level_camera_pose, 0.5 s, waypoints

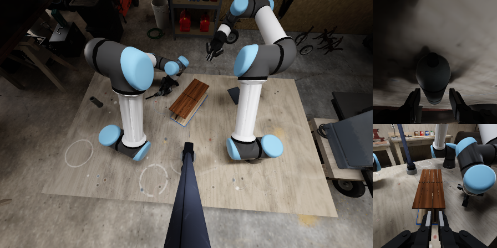R 153 595 714, -49 49 -72, -83 0 56, 10. L -188 806 602, -61 74 -28, 43 1 -90, 50. Camera 839, 0 93 37, 100 0 0
R538649429451549428417500556010 L453701400439574472543501410050

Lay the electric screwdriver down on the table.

L456671402439574472543501410050
